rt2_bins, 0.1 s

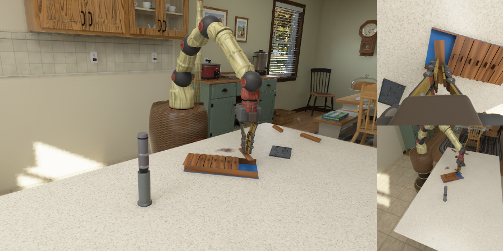R 687 -189 90, 0 0 -100, -58 -82 0, 7. Base. Camera 1307 -1064 474, -72 64 -27, 66 75 2

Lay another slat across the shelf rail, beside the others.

0 130 120 126 127 128 111 246 128 128 128
